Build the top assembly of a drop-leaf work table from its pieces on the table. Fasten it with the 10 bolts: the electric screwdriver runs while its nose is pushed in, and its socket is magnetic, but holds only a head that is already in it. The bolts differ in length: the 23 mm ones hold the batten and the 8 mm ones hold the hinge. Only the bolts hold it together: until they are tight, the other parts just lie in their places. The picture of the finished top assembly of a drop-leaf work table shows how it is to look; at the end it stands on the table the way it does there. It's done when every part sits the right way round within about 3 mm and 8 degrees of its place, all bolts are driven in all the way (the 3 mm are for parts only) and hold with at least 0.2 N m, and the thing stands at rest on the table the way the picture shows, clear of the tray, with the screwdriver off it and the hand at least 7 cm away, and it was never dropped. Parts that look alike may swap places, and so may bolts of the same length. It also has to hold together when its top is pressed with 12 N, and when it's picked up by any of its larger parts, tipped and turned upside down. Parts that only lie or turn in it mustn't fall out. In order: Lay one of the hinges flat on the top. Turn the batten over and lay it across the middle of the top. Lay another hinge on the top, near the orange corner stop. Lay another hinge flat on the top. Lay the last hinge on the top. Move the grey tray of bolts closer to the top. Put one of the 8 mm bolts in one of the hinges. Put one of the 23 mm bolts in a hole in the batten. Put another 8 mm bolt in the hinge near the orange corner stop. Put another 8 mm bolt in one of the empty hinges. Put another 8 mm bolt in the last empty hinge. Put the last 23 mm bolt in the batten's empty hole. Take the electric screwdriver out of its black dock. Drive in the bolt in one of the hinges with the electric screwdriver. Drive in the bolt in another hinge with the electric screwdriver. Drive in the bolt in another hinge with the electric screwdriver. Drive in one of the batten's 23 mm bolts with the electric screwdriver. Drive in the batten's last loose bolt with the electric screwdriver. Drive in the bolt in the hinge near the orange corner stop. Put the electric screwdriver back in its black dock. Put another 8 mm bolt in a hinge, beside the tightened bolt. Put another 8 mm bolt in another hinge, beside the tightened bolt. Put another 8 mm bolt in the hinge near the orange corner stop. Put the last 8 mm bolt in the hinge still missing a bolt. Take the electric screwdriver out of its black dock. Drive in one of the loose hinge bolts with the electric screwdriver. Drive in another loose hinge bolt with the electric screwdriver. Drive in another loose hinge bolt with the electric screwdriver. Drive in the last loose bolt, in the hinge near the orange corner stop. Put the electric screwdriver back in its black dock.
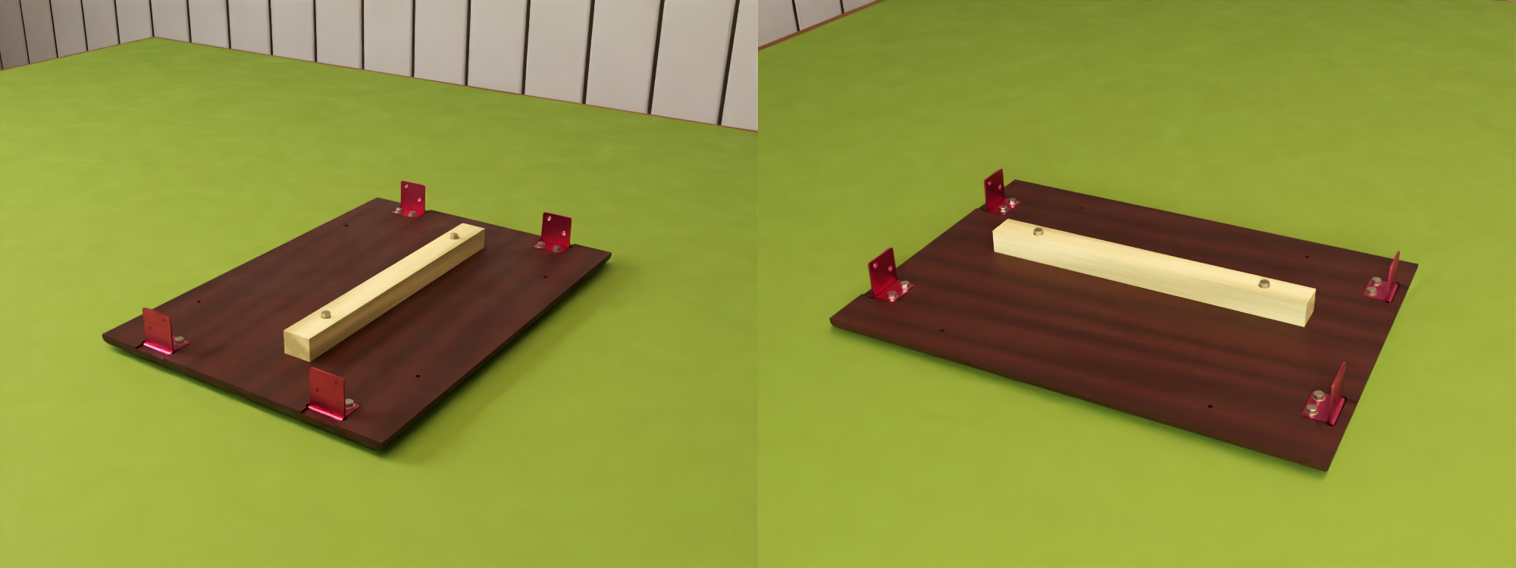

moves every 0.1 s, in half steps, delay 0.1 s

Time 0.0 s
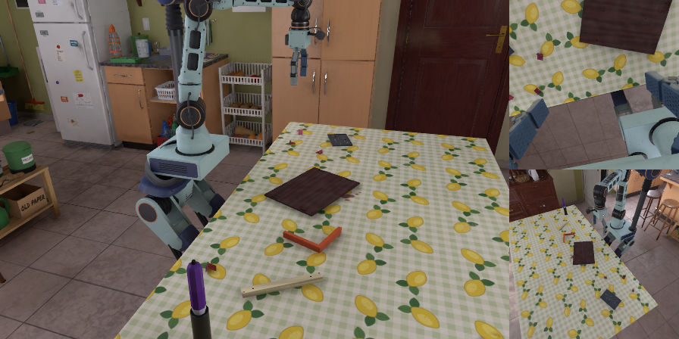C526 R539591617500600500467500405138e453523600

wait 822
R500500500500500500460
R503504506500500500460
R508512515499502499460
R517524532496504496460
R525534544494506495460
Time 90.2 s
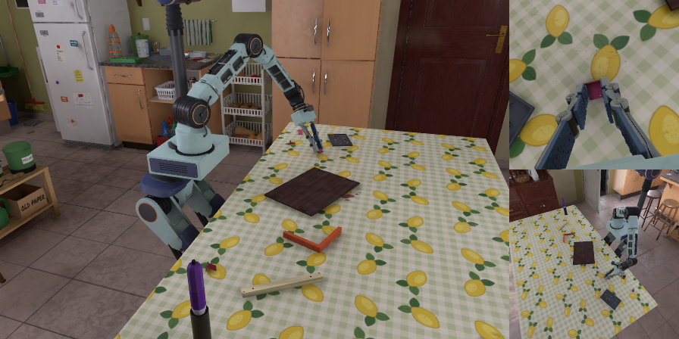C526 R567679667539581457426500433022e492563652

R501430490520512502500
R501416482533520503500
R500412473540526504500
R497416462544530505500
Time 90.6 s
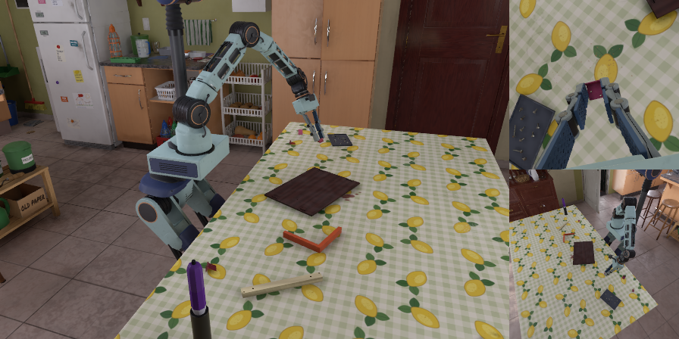C526 R567665665536587466421509440022e489551642

R498426455546532506500
R496436448544536508500
R496446442544538508500
R496454436544540508500
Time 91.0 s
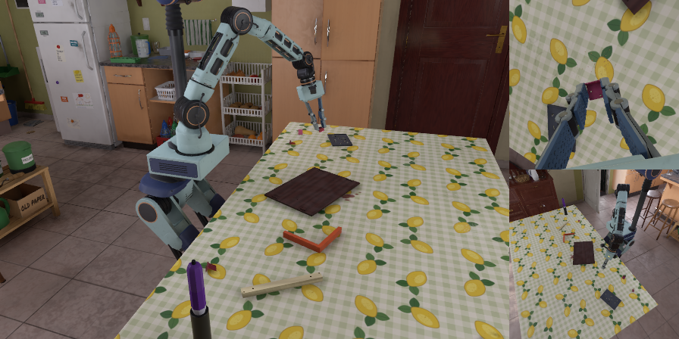C526 R566648656527596489408522467022e483537622

R495464428543540507500
R494480427541540505500
R492492422541542502500
R491504421540542501500
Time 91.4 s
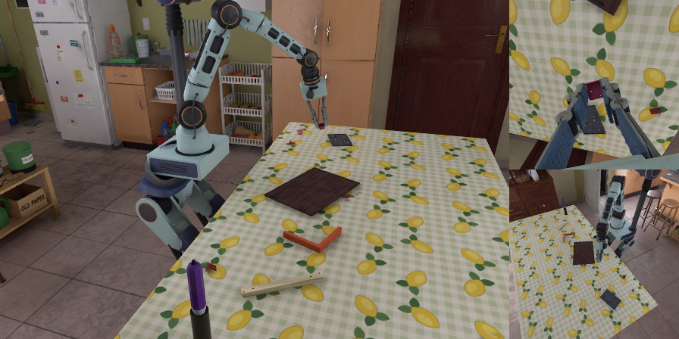C526 R565640639525596516403524508022e476530606

R490514425538538500500
R491528432537534498500
R493538437535532497500
R492546444532528497500
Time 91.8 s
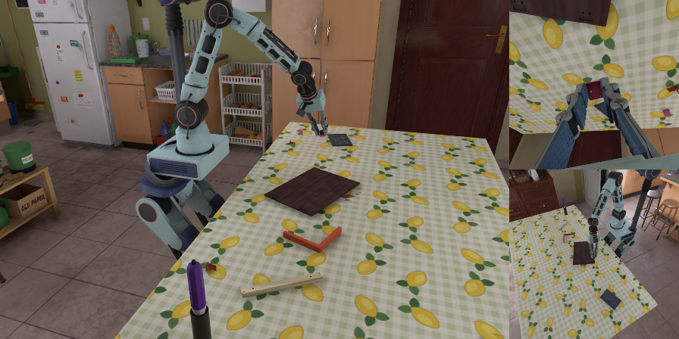C526 R563644623533588535411518541022e471528594

R492554452531526496500
R494558462529522494500
R494564468528520496500
R496568475525518496500
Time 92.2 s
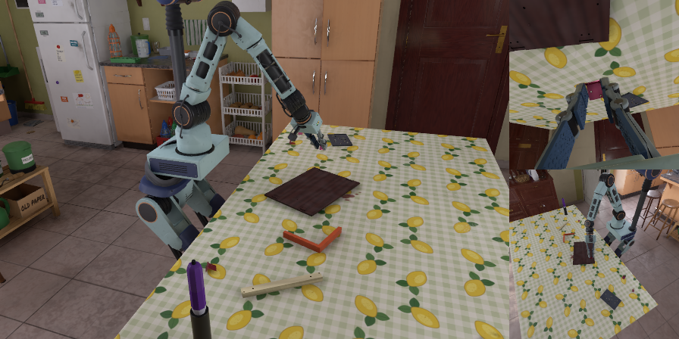C526 R561657613544577547421508560022e476532579

R498568482522514496500e549558420
R497566489518510498500
R500556494513506498500
R500540497
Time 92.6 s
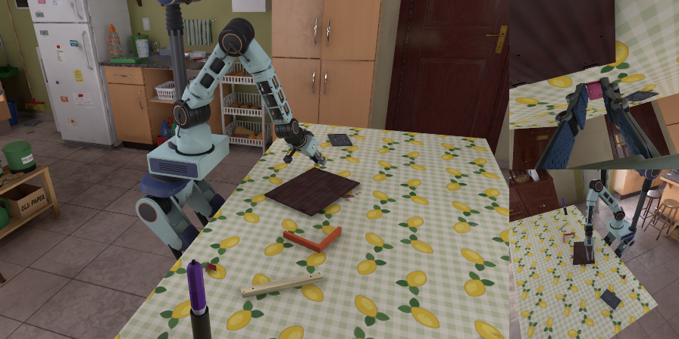C526 R560671610550568554427499568022e486544561

R500522500
hold
R500502500
hold
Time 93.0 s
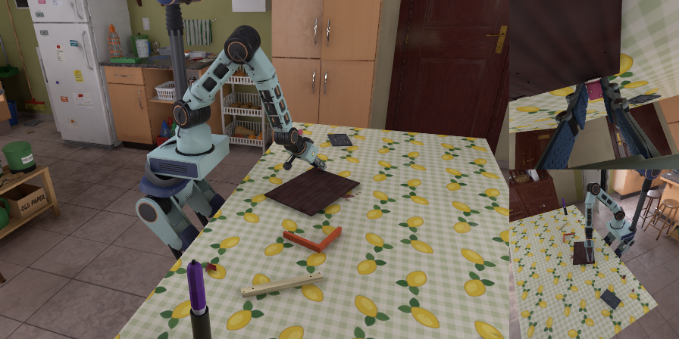C526 R560675610551567554427499569022e490549558

hold
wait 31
R500504503497500500500
R500506503
R499506504496500502500
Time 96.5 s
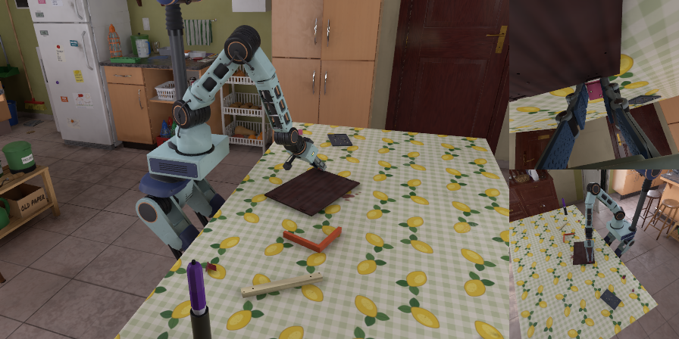C526 R560676610550567554427500569022e490549558

R500506503
R500504503
R500504500
R501504499
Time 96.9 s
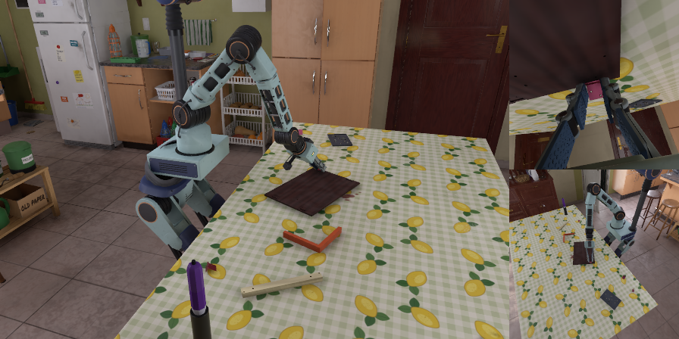C526 R560677611550569553427500569022e491549559

R501504499
R499502501
hold
R500500500
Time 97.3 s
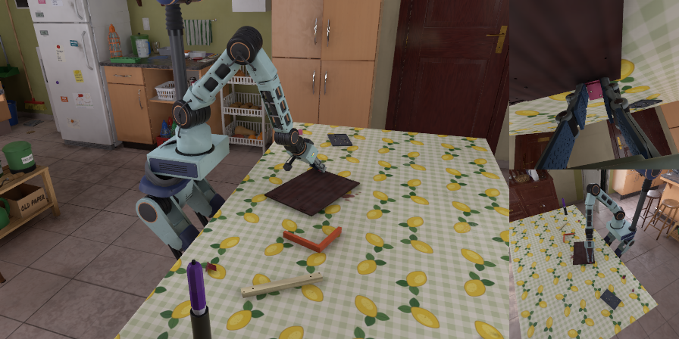C526 R560678611550569553427500569022e492549559

hold
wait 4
Re511490532
hold
R501500501500500500514
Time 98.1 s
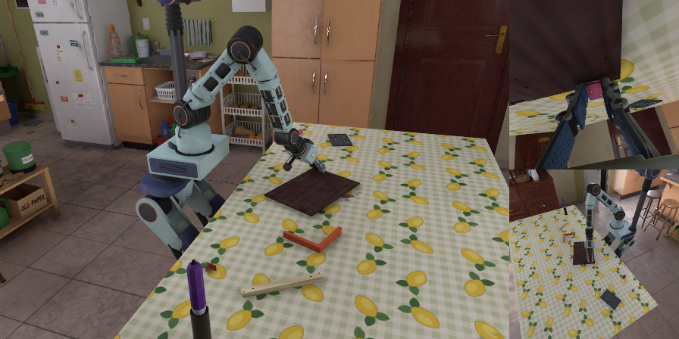C526 R560678611550568553427500569022e493549562

R500500500500500500512
hold
hold
hold
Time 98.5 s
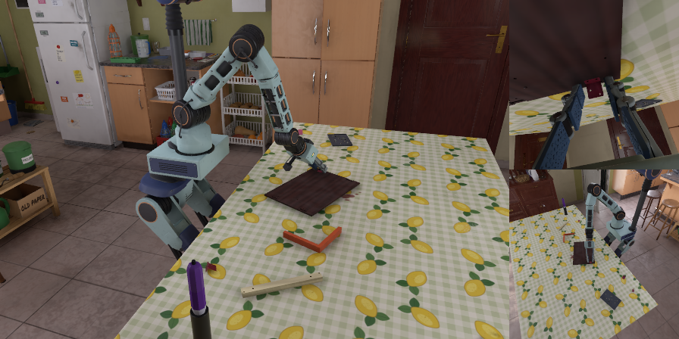C526 R560678611550568553427500568034e493548563

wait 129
R500500500
R496494496
R491484489500500500514
R486472477
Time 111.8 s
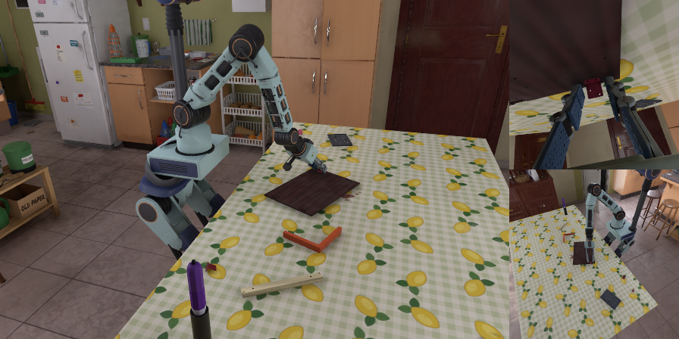C526 R560677610550569553427500568035e493548563

R478464461500502500500
R473470437499504501500
R472480415499506501500
R475488403500506500500
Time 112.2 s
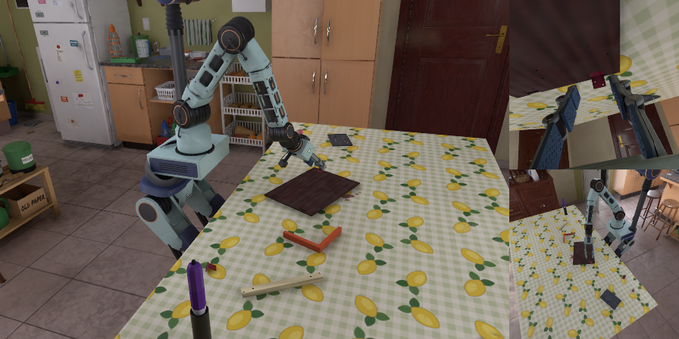C526 R555671602551569552428500570049e484542563

R473492399500506500500
R473494402500508503500
R472494401500508503500
R472496404499508501500
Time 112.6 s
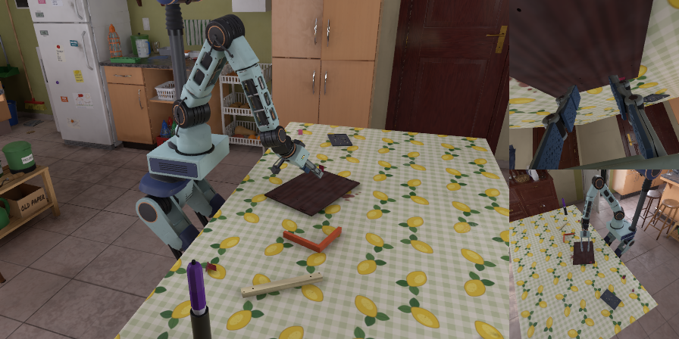C526 R549668580553569549432500574049e477540559

R472496401499510501500
R473498402499512501500
R471498398499512501500
R471498398499510501500
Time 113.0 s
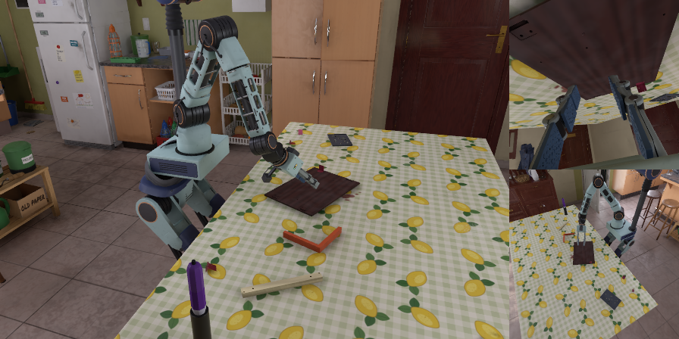C526 R543667559556570544438500578048e472540554

R471500398499512501500
R474500401499512501500
R473498399499512501500
R474498401500512500500
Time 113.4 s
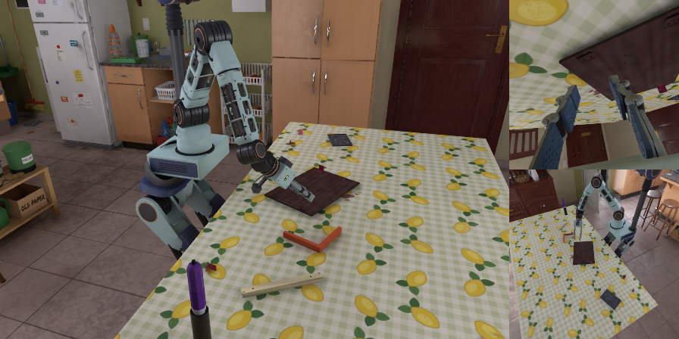C526 R537667539558571540444500583048e469542548

R474500401500512500500
R471502398499512501500
R473500402499512501500
R473500399500514500500
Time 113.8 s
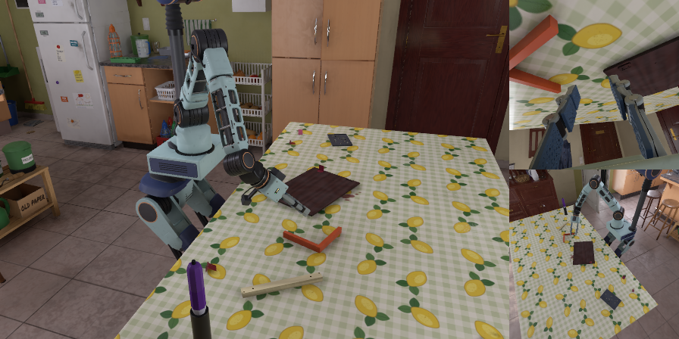C526 R530667514561571534452499588048e467547541

R476502399500512500500
R474502401499512499500
R473502402499512499500
R471502398499512499500
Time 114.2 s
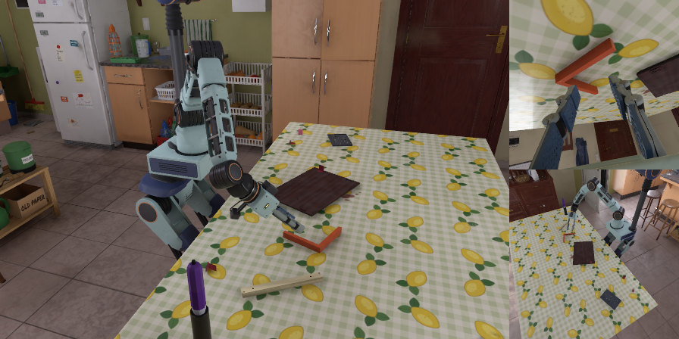C526 R524667493564571529460499592049e464554533

R476504399500510500500
R474506401499510501500
R473506399497510500500
R475504403499508499500
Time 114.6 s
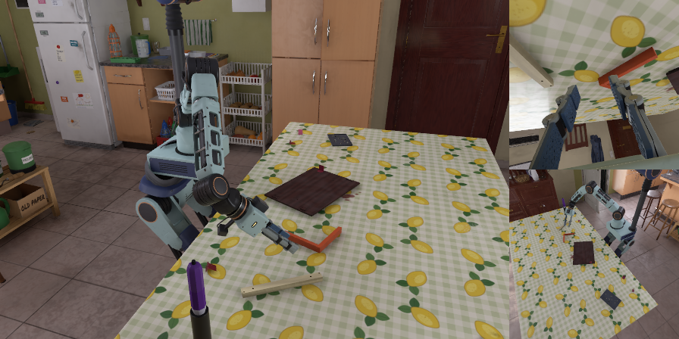C526 R517668470565572524467499594048e462565524

R476508405499508499500
R479514419499506499500
R485520440499506499500
R493522466
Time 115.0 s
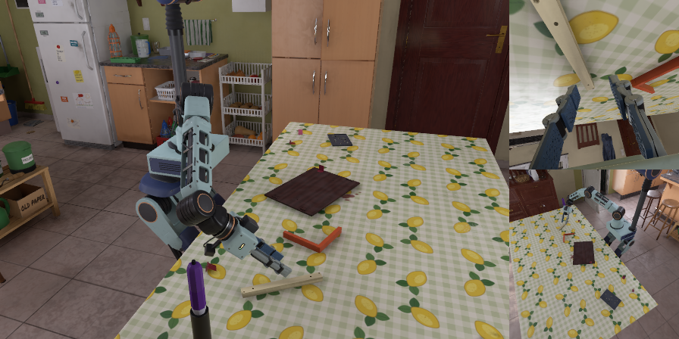C526 R512669450567572521471499596048e458580515

R500520489
R501512499
hold
hold
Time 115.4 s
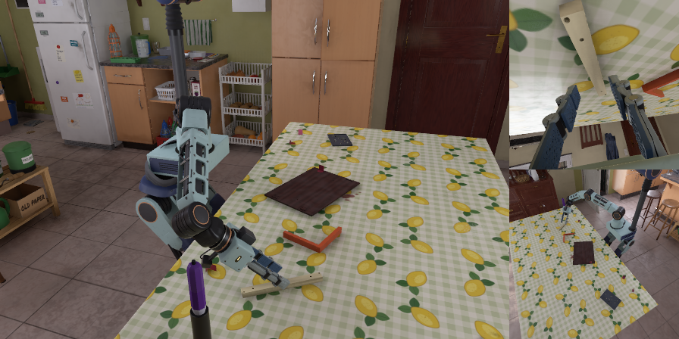C526 R511673446567571519473500596049e457587513

R500500500
hold
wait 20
R500500500500500500486
R499506501
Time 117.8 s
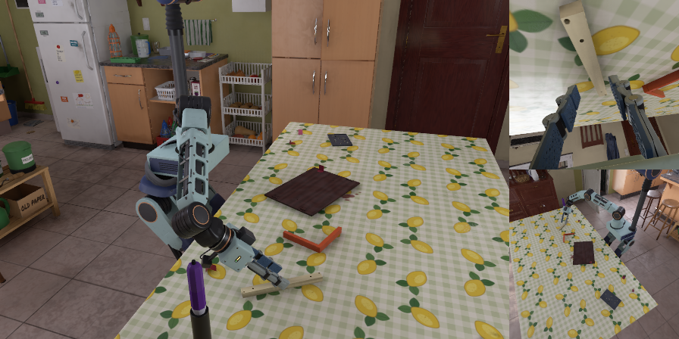C526 R511674446567571519473500596048e457586513

R499514504
R499518504
R499518504
R499518504
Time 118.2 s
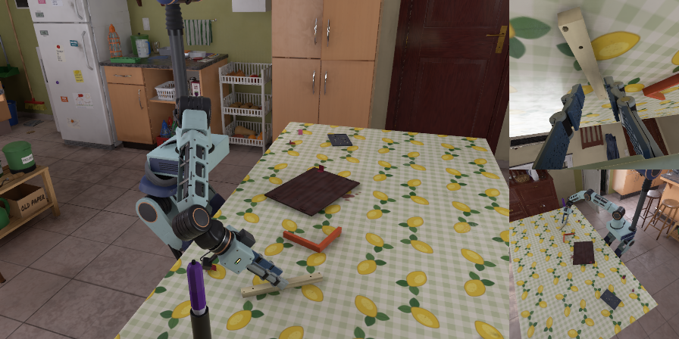C526 R511676446567571519473500596034e457587513

R499518504
R500514503
hold
hold
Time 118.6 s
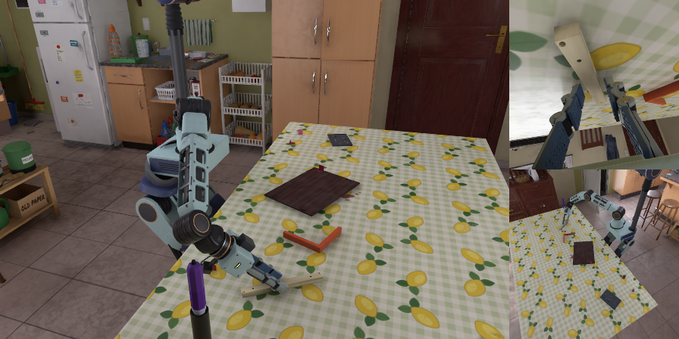C526 R510680447568571519473500596035e457588512

hold
Re491502498
hold
hold
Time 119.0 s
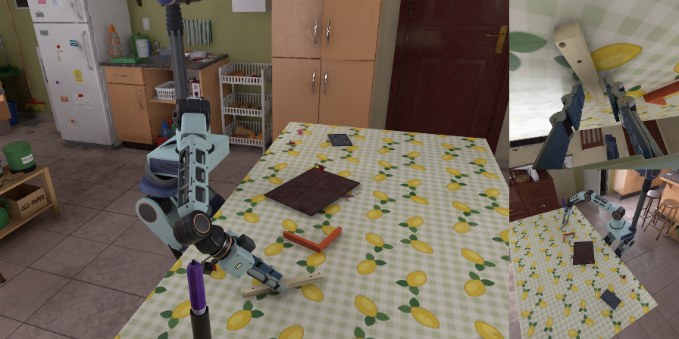C526 R511680447567571519473500596034e456588512

R501498501500500500466
hold
R500500500
hold
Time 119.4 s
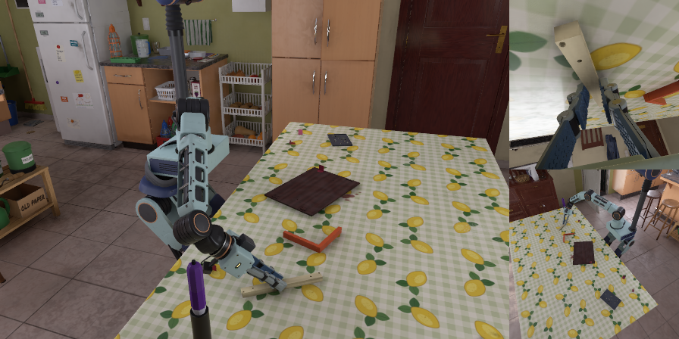C526 R511680447567571519473500596019e456588512

hold
hold
hold
hold
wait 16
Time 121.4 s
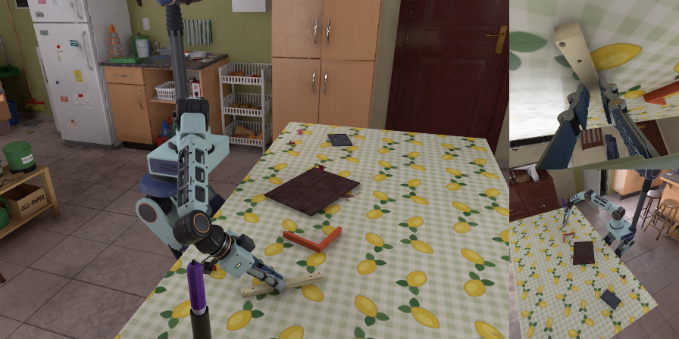C526 R510680447567571519473500596018e456588512

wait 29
R500496500
R500486500
R500468503497498500500
R502450510490498505500
R505436524481496512500
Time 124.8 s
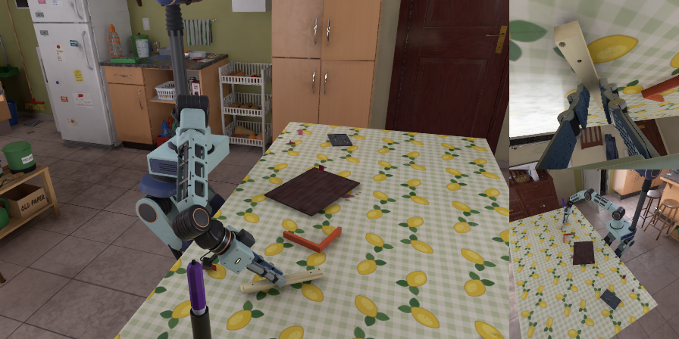C526 R510675448567572518473502596018e456586513

R507430539472494518500
R509430555468492523500
R513436566467490524500
R515444573466488528500
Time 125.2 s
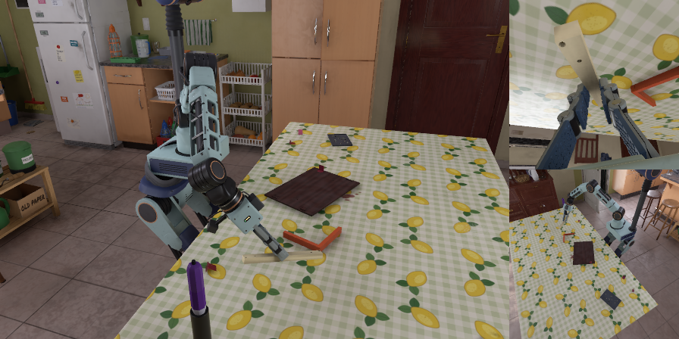C526 R512662455558581506469516594018e461561527

R515454576465488533500
R516462577463486534500
R518468578466486537500
R517474576469486537500
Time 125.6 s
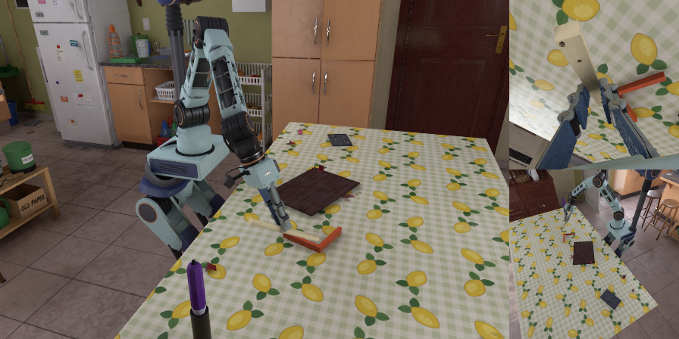C526 R515652472538591486455532583018e467539553

R520478576471486538500
R519480571473488538500e531478593
R519484569475488539500e529488584
R517488570475488539500
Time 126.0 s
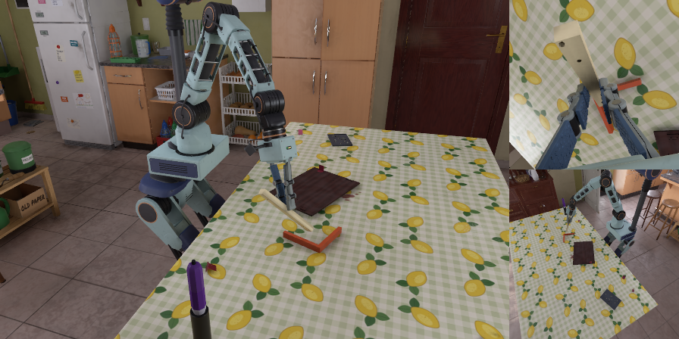C526 R520646490512593466436534569018e473532576

R517490576475488542500
R518492578478490545500
R518494584479490546500
R519500588481490545500
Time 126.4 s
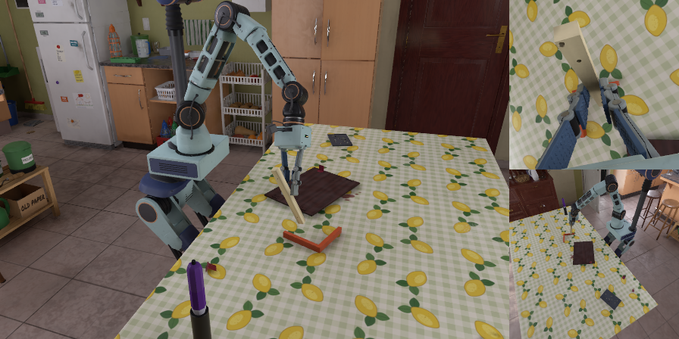C526 R523644507488586451421522557018e481532594

R518508590482492543500
R518522578486494536500
R514536559491496527500
R507542536495498517500
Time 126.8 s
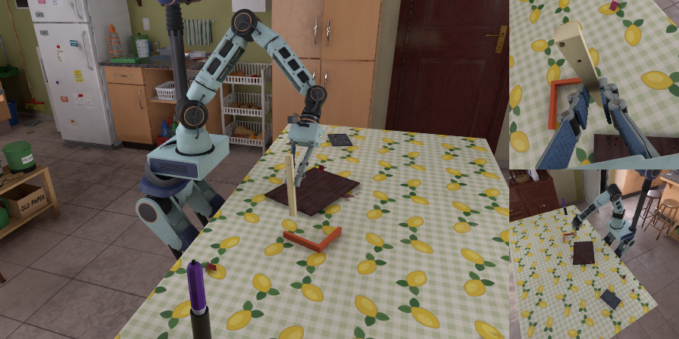C526 R527647526468573440414504550018e493540610

R502534515498500509500
R502520504
R500508500
hold
